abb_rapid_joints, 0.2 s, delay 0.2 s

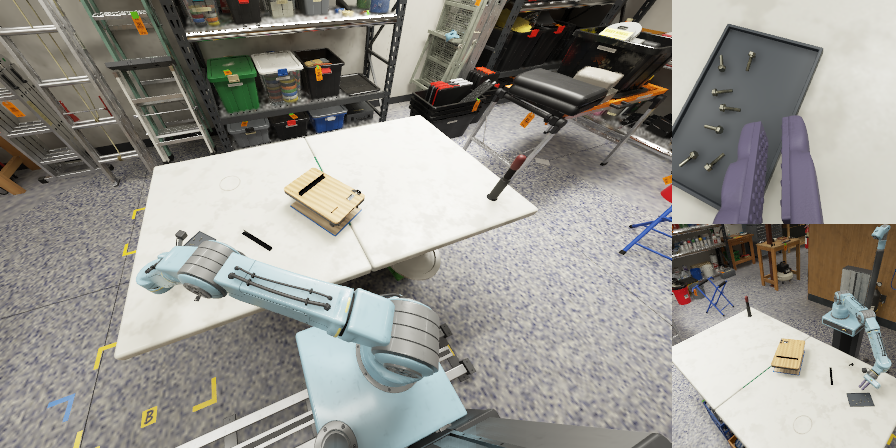R joints -53 78 2 53 -91 65 -78, 606 504 55, 79 -23 -57, -28 -96 0, 10. Torso joints 550. Base. Camera 10 159 771, 59 -21 -78, -34 -94 0
MoveAbsJ [-53.4,78.1,1.8,52.9,-91.3,64.6,-78.4], vmax, fine, tool0;
g_MoveTo 10.4;
Set_torso [549.7];
Set_base [0.0,0.0,0.0];

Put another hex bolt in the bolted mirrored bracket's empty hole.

MoveAbsJ [-53.4,77.9,1.8,53.2,-91.4,64.5,-78.2], vmax, fine, tool0;
Set_base [0.2,30.5,0.0];
